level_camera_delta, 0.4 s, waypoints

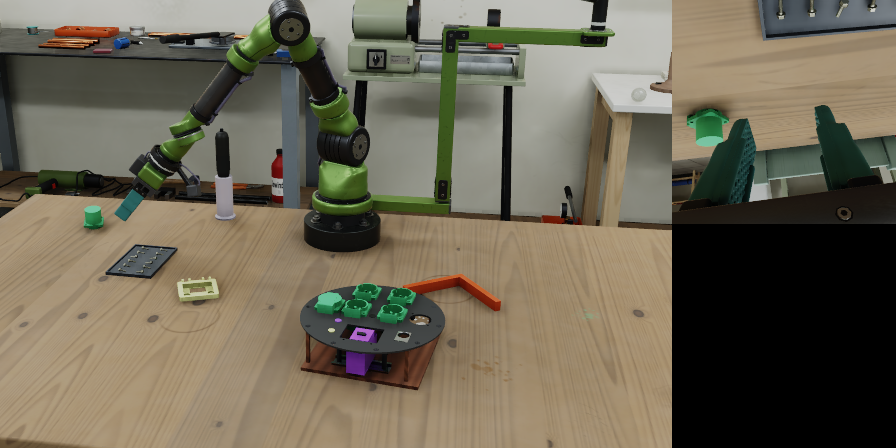R -436 614 1676, -63 77 4, -5 1 -100, 48. Camera 1466, 0 36 93, 100 -1 0

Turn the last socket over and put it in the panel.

R395521623512473513500
